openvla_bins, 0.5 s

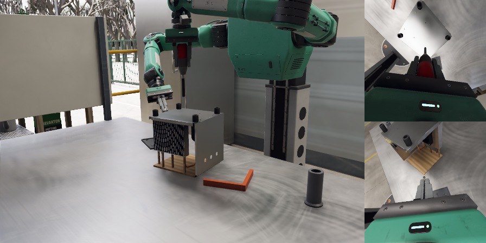R -74 -48 1382, 28 76 -58, -96 19 -22, 2. L 2 -204 1156, 3 97 23, -100 1 8, 34. Camera 438, -3 -97 -24

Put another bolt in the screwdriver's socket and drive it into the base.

138 97 102 61 108 112 0 103 107 184 128 128 128 56
